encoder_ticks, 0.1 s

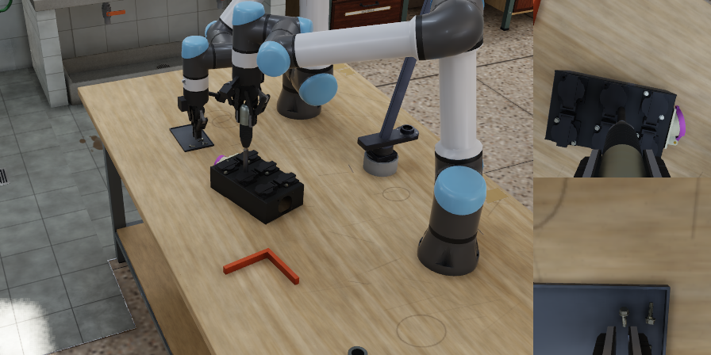R joints -9 3 138 141 90 -10, 449 -344 803, 1 1 -100, -2 100 1, 10. L joints 38 10 93 104 91 67, 422 -21 1014, 2 1 -100, 50 -87 0, 34. Camera 1084 1538 1946, -35 -76 -55, -91 41 2
1948,2086,3616,3657,3072,1932,10,2476,2159,3111,3228,3088,2814,34

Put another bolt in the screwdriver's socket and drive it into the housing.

1948,2086,3616,3657,3072,1932,10,2475,2161,3119,3239,3087,2813,24
